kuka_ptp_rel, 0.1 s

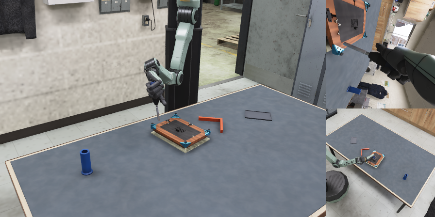R joints 30 21 105 35 -56 -100, 739 -270 200, 73 -57 -38, 65 75 11, 0, tips 81 114 94, 28 40 87, 7 36 71, -16 37 60. Torso joints 537. Base. Camera 2132 -265 836, -90 5 -44, 5 100 1

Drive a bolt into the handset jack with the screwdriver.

PTP_REL {A1 0.15, A2 0.06, A3 0.27, A4 -2.28, A5 -0.53, A6 4.78}
